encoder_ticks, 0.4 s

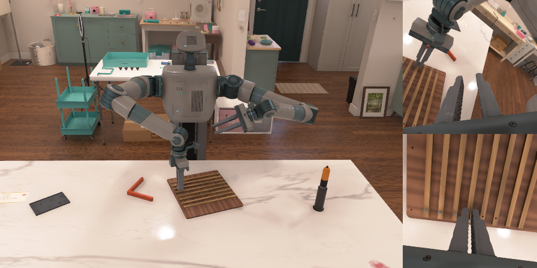R joints 105 18 -119 99 -80 63 -32, 597 -47 801, 3 3 -100, 95 31 3, 6. L joints 62 65 -50 129 -55 52 9, 448 121 1028, -1 -91 -42, -70 -29 65, 24. Torso joints 594. Base. Camera 1974 -41 1775, -89 5 -45, 5 100 3
3238,2252,699,3178,1134,2762,1682,6,2754,2786,1483,3520,1425,2642,2145,24,594,0,0,2048

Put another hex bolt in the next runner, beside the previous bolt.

3233,2252,697,3177,1128,2758,1684,0,2754,2786,1483,3520,1425,2642,2145,24,594,0,0,2048
